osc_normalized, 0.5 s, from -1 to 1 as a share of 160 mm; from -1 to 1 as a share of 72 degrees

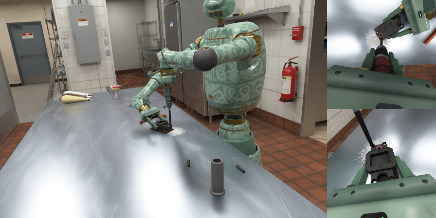R 482 45 26, -42 77 -48, 88 48 0, 65. L 440 87 179, 1 0 -100, -29 -96 0, 34. Base. Camera 785 1241 480, -25 -93 -28, -96 28 -8

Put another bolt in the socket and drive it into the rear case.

[0.000, 0.000, 0.000, 0.000, 0.000, 0.000, -0.01, -0.001, -0.001, 0.001, 0.000, 0.000, 0.000, 0.57, 0.000, 0.000, 0.000]
